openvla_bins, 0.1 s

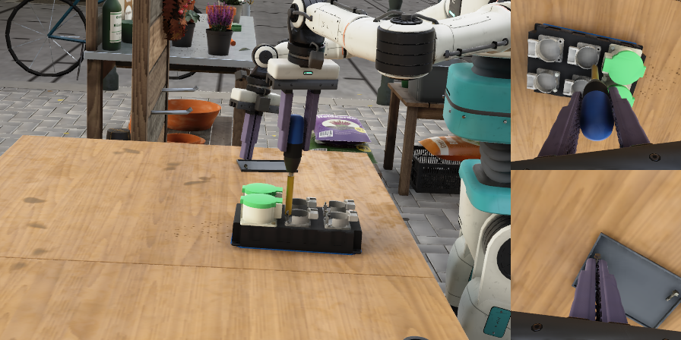R -24 -41 2217, -18 97 18, 86 7 51, 3. L 75 -51 1658, -10 92 39, -95 3 -32, 36. Base. Camera 1363, 6 -96 -27

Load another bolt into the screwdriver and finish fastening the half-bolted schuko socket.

130 125 119 127 119 132 0 128 128 128 128 128 128 52 128 128 128
